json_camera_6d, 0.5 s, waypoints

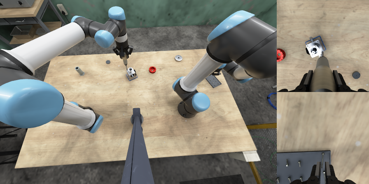R 648 -171 916, -1 38 92, -39 -85 35, 8. L -103 -265 737, 0 38 93, -100 6 -2, 37. Camera 839, 0 -38 -92
{"right": {"position": [0.648, -0.171, 0.916], "rotation": [-0.920, 0.359, -0.156, -0.391, -0.852, 0.348], "gripper": 0.008}, "left": {"position": [-0.103, -0.265, 0.737], "rotation": [0.061, 0.923, -0.379, -0.998, 0.056, -0.025], "gripper": 0.037}}

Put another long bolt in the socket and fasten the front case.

{"right": {"position": [0.649, -0.163, 0.935], "rotation": [-0.944, 0.302, -0.134, -0.330, -0.874, 0.357], "gripper": 0.009}, "left": {"position": [-0.103, -0.262, 0.743], "rotation": [0.061, 0.924, -0.378, -0.998, 0.056, -0.024], "gripper": 0.028}}
